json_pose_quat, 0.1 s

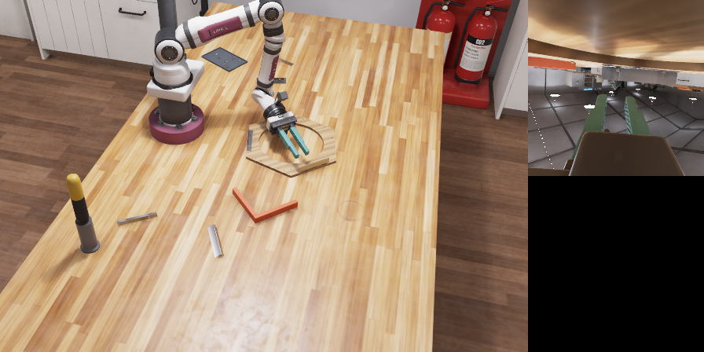R 409 -79 56, 65 -72 -23, 74 67 0, 22. Camera 603 -1361 1107, -17 73 -66, 97 25 2
{"arm": {"position": [0.409, -0.079, 0.056], "rotation": [0.569, 0.320, 0.714, -0.252], "gripper": 0.022}}

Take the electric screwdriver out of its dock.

{"arm": {"position": [0.408, -0.081, 0.057]}}
